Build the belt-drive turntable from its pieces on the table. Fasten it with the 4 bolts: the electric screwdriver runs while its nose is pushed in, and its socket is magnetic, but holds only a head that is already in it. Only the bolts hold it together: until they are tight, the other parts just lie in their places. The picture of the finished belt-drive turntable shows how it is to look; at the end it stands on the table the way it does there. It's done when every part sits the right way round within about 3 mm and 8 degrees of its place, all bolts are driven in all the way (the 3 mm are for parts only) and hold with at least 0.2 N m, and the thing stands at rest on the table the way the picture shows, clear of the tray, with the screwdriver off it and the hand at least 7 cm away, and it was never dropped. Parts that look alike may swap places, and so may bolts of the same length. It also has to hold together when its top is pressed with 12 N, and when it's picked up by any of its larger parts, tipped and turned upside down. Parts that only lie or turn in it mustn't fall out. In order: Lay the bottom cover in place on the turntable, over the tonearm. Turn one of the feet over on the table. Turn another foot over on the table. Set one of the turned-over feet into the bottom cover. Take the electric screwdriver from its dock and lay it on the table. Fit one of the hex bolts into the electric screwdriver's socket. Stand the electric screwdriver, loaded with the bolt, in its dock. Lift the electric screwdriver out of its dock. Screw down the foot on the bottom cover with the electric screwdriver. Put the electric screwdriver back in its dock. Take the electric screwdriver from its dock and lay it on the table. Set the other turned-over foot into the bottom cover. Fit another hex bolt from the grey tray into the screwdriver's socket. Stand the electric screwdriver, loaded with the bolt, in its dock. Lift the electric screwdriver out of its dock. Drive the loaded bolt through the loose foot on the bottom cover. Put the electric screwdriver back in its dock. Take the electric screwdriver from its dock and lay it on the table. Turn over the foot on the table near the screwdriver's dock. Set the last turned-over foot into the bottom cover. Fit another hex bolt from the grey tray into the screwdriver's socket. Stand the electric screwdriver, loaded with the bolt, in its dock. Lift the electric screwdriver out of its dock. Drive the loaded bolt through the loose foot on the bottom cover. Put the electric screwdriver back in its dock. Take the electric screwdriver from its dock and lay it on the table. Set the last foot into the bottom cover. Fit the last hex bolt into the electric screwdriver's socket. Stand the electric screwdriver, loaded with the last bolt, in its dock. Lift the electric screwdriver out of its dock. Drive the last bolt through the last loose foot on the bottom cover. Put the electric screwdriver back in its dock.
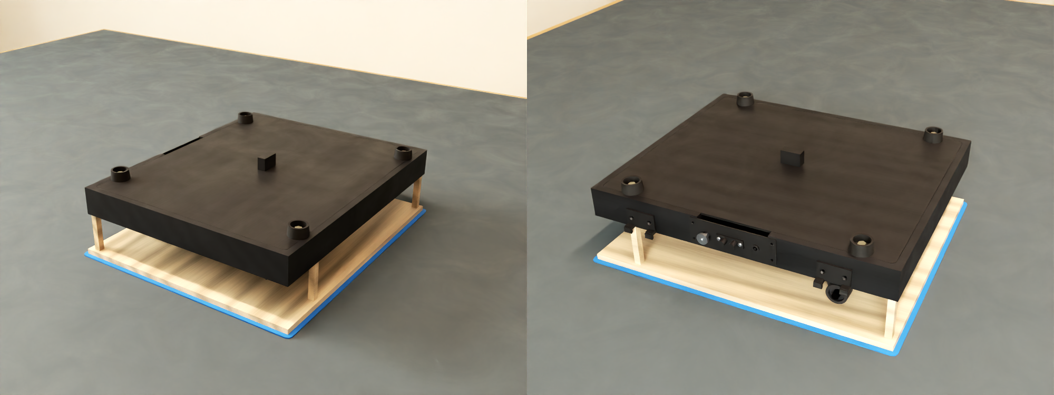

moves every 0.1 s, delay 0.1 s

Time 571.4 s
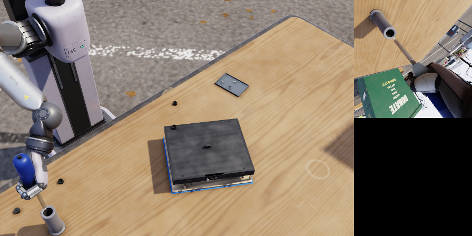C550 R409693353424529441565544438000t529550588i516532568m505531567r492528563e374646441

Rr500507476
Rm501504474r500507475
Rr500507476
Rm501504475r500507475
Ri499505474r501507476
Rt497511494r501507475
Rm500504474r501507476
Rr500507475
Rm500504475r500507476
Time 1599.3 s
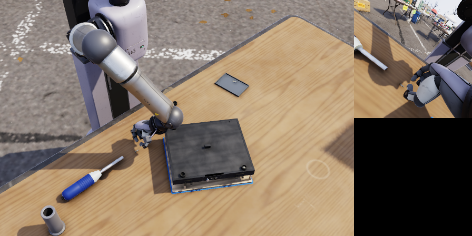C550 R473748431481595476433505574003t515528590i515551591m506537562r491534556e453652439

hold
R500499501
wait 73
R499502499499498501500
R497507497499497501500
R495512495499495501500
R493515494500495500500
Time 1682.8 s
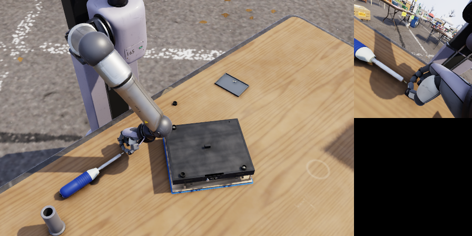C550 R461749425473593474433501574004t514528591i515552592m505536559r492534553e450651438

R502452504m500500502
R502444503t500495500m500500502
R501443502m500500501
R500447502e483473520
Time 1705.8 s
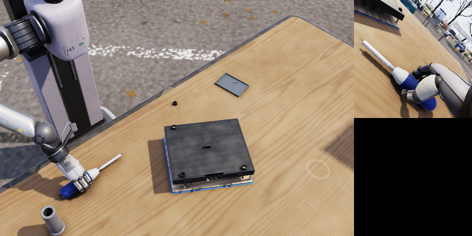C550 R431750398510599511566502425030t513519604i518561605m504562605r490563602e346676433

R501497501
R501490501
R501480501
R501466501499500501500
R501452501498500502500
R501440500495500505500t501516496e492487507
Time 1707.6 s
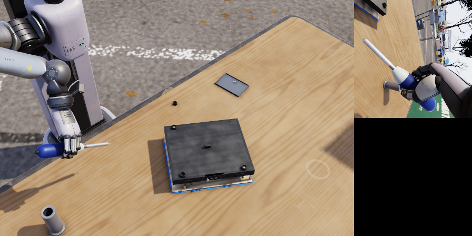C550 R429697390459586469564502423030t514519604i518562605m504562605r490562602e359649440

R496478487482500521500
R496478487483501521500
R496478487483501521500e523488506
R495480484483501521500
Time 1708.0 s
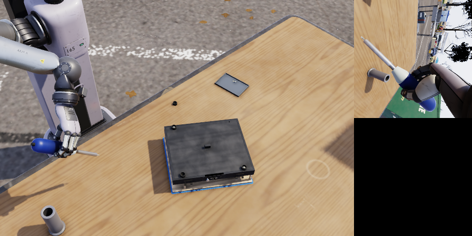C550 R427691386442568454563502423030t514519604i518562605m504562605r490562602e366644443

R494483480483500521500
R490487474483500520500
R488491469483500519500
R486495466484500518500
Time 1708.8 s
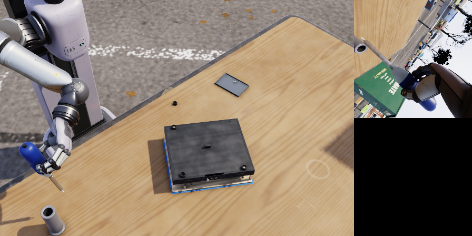C550 R421685368424524440562501422030t514519604i518562605m504562605r490562602e376644442

R493500482494500507500m499495499
R495499489
R497498495498500502500
R499498499m500496499
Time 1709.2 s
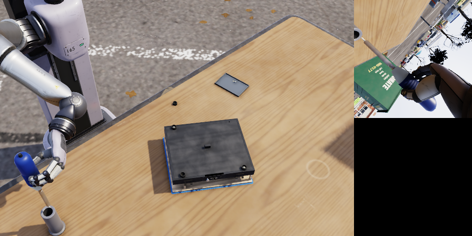C550 R418685362422515439562500421030t514519604i518562605m503562605r490562602e378646441

hold
hold
Rt498515496
hold
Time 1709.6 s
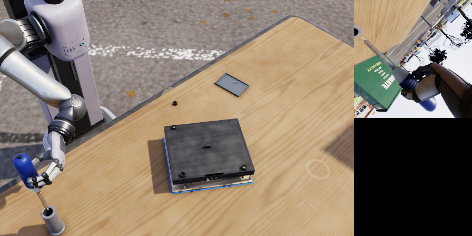C550 R418685361422514439562500421030t514519604i518562605m503562605r490562602e378646441

Ri499491499
hold
hold
Ri500490498
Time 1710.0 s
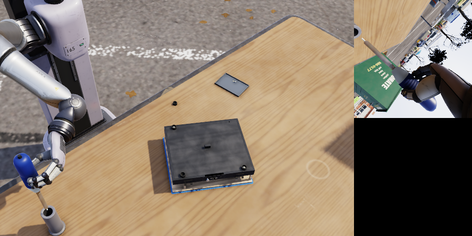C550 R418685361422514439562500421030t514519604i517562606m503562605r490562602e378646441

hold
hold
Rt498515496
hold
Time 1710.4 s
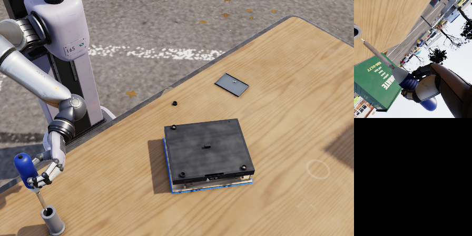C550 R418685361422514439562500421030t514519604i518562606m503562605r490562602e378646441

hold
hold
hold
hold
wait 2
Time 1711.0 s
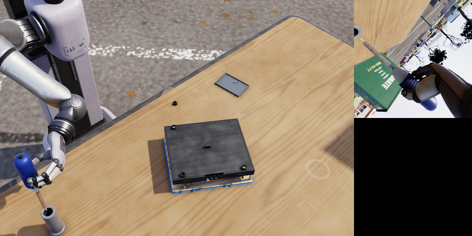C550 R418685361422514439562500421030t513519604i518562606m503562605r490562602e378646441

hold
hold
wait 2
Rt498515496
hold
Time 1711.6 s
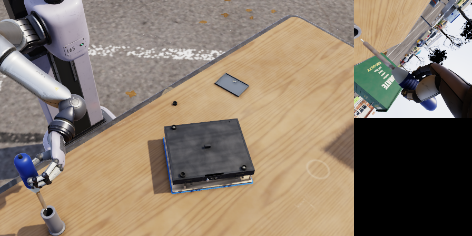C550 R418685361422514439562500421030t513519604i518562606m503562605r490562602e378646441

hold
Rm501495499
hold
hold
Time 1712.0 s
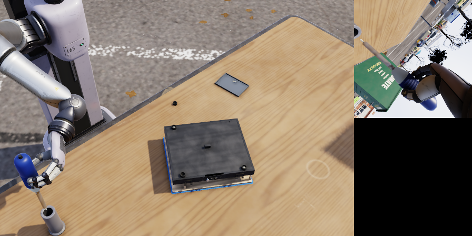C550 R418685361422514439562500421030t513519604i518562606m504562605r490563602e378646441

hold
hold
hold
hold
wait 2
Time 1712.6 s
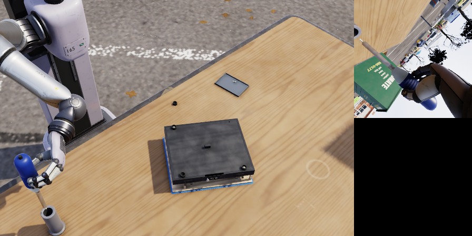C550 R418685361422514439562500421030t513519604i518562606m504562605r490563602e378646441

hold
hold
hold
hold
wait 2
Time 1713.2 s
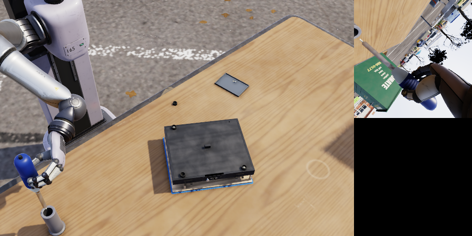C550 R418685361422514439562500421030t513519604i518562606m504562605r490563602e378646441

hold
hold
Rt499515496
hold
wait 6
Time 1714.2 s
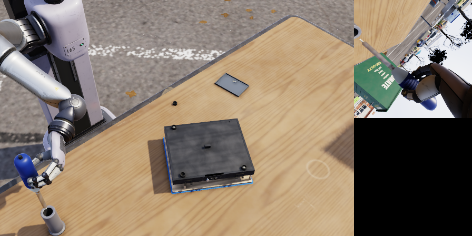C550 R418685361422514439562500421030t513519604i518562606m504562605r490563602e378646441

hold
hold
hold
Rm499495498
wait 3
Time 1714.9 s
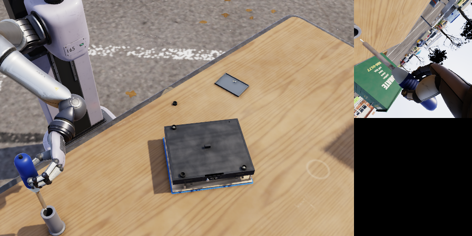C550 R418685361422514439562500421030t513519604i518562606m503562604r490563602e378646441

hold
hold
hold
hold
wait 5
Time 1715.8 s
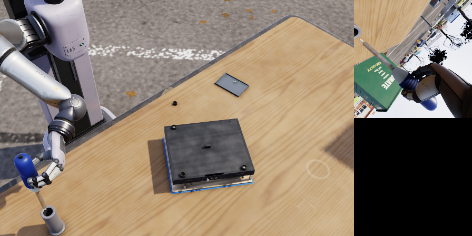C550 R418685361422514439562500421030t513519604i518562606m503562604r490563602e378646441

hold
hold
hold
Rm501495499
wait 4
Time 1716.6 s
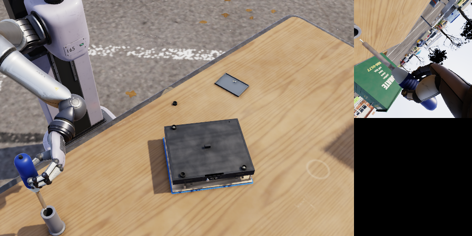C550 R418685361422514439562500421030t513519604i518562606m504562605r490563602e378646441

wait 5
R500501502
R500509502
R499519502
R499531502e505513491
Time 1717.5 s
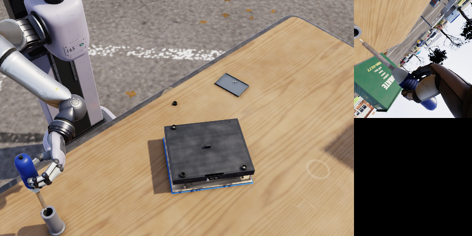C550 R418686361422514439562500421030t513519604i518562606m504562605r490563602e378647440

R499540501
R500546501
R500548502
R501545503
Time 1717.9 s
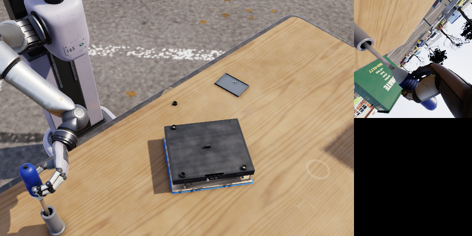C550 R418699361422514439562500421030t513519604i518562606m504562605r490563602e381652437

R500540503e511520490
R500532503
R500523502t500515496
hold
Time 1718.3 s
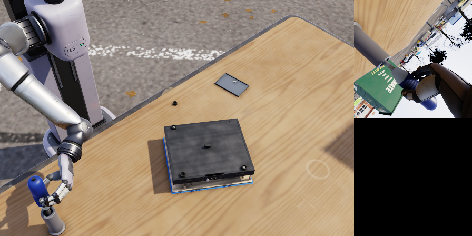C550 R418711361422514439562500421030t513519604i518562606m504562605r490563602e385657434

hold
Rt499515496
hold
hold
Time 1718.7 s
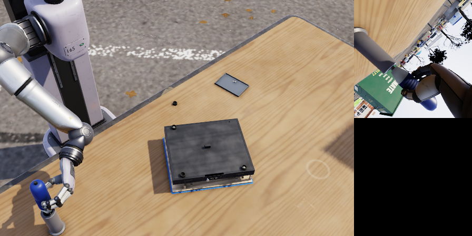C550 R418714361422514439562500421030t514519604i518562606m504562605r490562602e385658434

hold
R500498502
hold
hold
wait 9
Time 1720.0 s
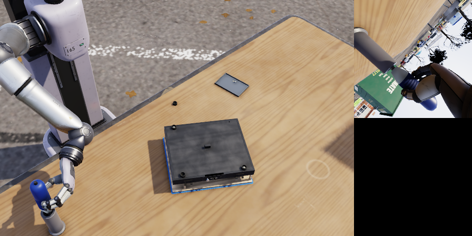C550 R418714361422514439562500421030t514519604i518562606m504562605r490562602e385658434

hold
Rt498515496
hold
hold
hold
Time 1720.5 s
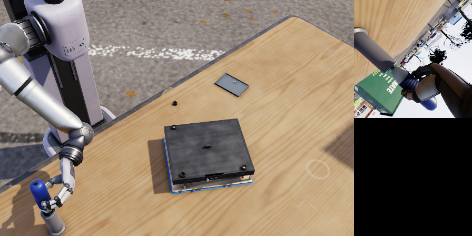C550 R418714361422514439562500421030t513519604i518562606m504562605r490562602e385658434

hold
Rt499515496
hold
Rm499495499
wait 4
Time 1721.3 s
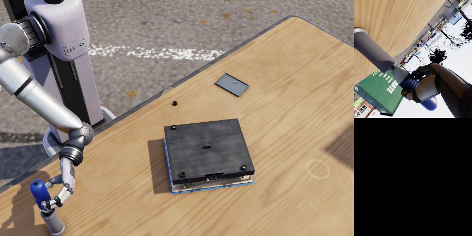C550 R418714361422514439562500421030t513519604i518562606m503562605r490562602e385658434

hold
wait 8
Rt498515496
hold
hold
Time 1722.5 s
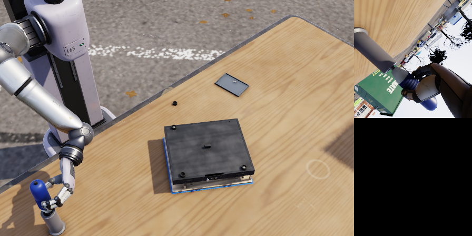C550 R418714361422514439562500421030t513519604i518562606m503562605r490562602e385658434

hold
Rm501495498
hold
hold
Rt499515496m500495499
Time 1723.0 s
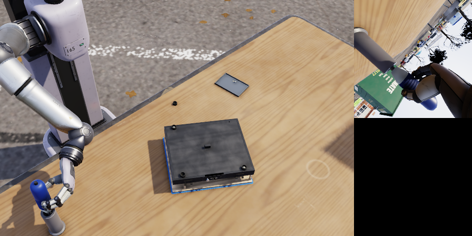C550 R418714361422514439562500421030t513519604i518562605m504562604r490563602e385658434

hold
hold
hold
hold
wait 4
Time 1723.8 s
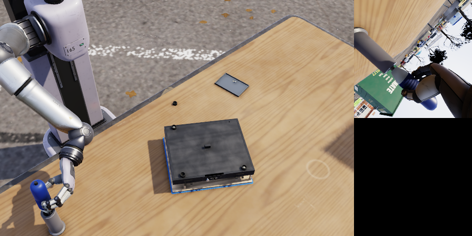C550 R418714361422514439562500421030t513519604i518562605m504562605r490563602e385658434

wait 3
R500499501
R500500501
hold
R500501502
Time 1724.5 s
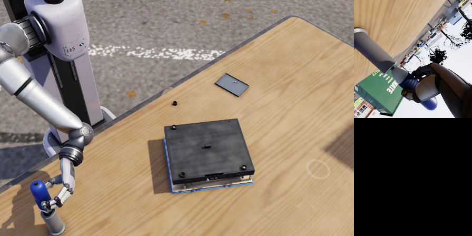C550 R418714361422514439562500421030t513519604i518562605m504562605r490563602e385658434

R500501502
R500502502
R501502501
R501502501
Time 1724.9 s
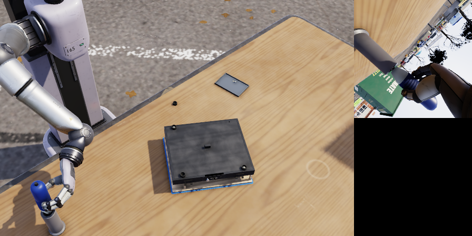C550 R418715361422514439562500421030t513519604i518562605m504562605r490563602e386659434

hold
R500501502
R500501502
R500501502
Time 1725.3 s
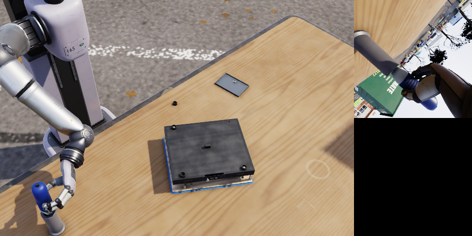C550 R418716361422514439562500421030t513519604i518562605m504562605r490563602e386659434

R500502502
hold
R500498502
Rt500515497
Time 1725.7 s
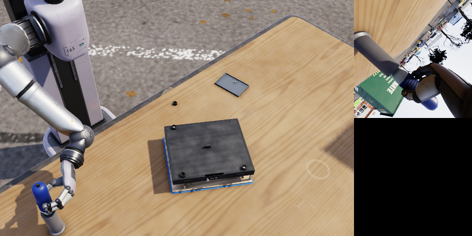C550 R418717361422514439562500421030t512519604i518562605m503562605r490563602e386660433

hold
Rt500515496r500499501
hold
Rr500499500
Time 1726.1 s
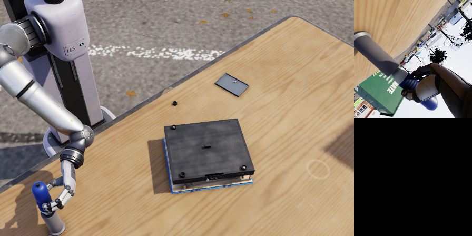C550 R418716361422514439562500421030t513519604i518562605m503562605r490563603e386660434

Rr500498500
R501498501t500515496
hold
Rr500498499
hold
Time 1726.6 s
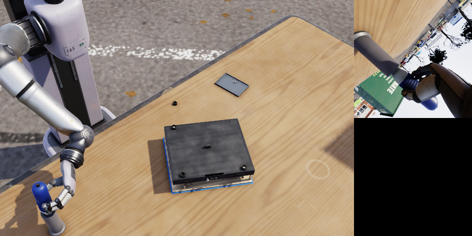C550 R418716361422514439562500421030t513519604i518562605m503562605r490562603e386660434

hold
Rr500499500
Rt501515496
hold
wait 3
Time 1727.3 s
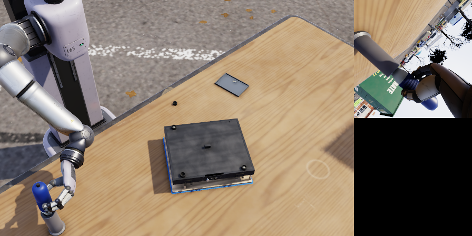C550 R418716361422514439562500421030t513519604i518562605m504562605r490562603e386660434

hold
hold
Rr500498500
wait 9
Rt500515496
hold
hold
hold
hold
hold
hold
hold
hold
Rr500498499
hold
hold
Rr500499500
hold
hold
hold
hold
Rr500498500
hold
hold
Rm500496499
hold
hold
hold
hold
hold
hold
Rr500498499
hold
hold
hold
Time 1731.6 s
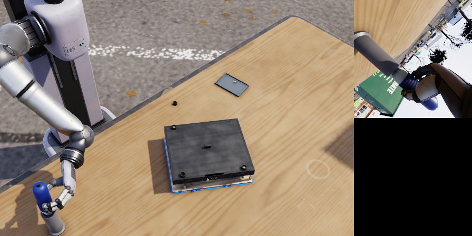C550 R418716361422514439562500421030t513519604i518562605m504562605r490562602e386660434

Rr500499500
hold
hold
hold
hold
hold
hold
hold
hold
hold
hold
hold
hold
hold
hold
hold
hold
hold
hold
hold
Rr500498500
hold
hold
hold
hold
hold
hold
hold
hold
hold
hold
hold
Rr501498499
hold
hold
Rr500499500
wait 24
